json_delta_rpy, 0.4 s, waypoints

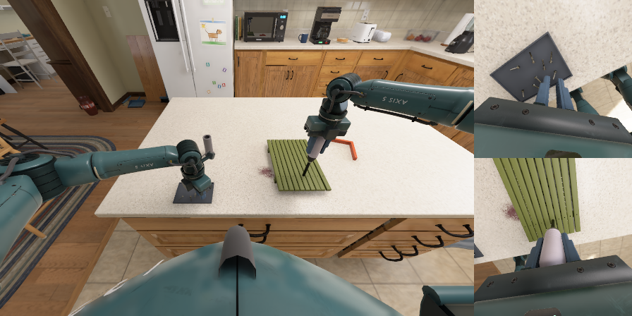R 519 -271 184, 0 -1 -100, 1 -100 1, 33. L 434 135 37, 0 -1 -100, -71 -71 1, 14. Base. Head 0 45. Camera 110 0 550, 71 0 -71, 0 -100 0

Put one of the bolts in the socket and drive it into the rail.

{"right": {"position": {"x": 0.0, "y": -1.1, "z": -5.3}, "rotation": {"roll": 0.4, "pitch": -0.1, "yaw": 0.0}, "grip": 0.00}, "left": {"position": {"x": 0.4, "y": -0.1, "z": -0.2}}, "head": {"pan": -0.1, "tilt": 0.0}}
